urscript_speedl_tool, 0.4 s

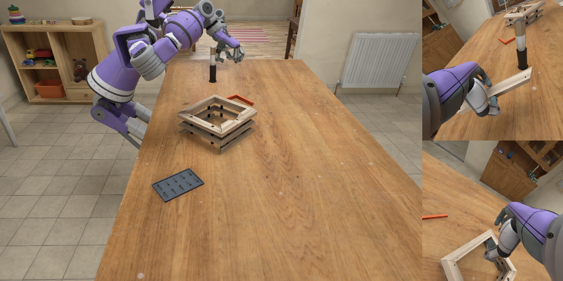R 76 365 1111, 0 100 0, 99 0 -15, 26, tips 16 18 106, 16 75 107, 6 44 74, -10 40 66. L 70 509 1805, -17 98 -9, -56 -2 83, 17, tips 17 -25 106, 17 -69 107, 6 -45 63, -10 -43 56. Base. Camera 638, 0 56 83, 100 -1 0

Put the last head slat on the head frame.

speedl(in_tool([0.000, 0.000, 0.000, 0.00, 0.00, 0.00]), a=5) # right
rq_move(185) # right
set_thumb([0.000, 0.000, 0.000]) # right
set_index([0.000, 0.000, 0.000]) # right
set_middle([0.000, 0.000, 0.000]) # right
set_ring([0.000, 0.000, 0.000]) # right
speedl(in_tool([0.125, -0.072, -0.155, -0.06, 0.00, 0.28]), a=5) # left
rq_move(250) # left
set_thumb([0.000, 0.000, 0.000]) # left
set_index([0.000, 0.000, 0.000]) # left
set_middle([0.000, 0.000, 0.000]) # left
set_ring([0.000, 0.000, 0.000]) # left
set_base([0.000, 0.000, 0.000])
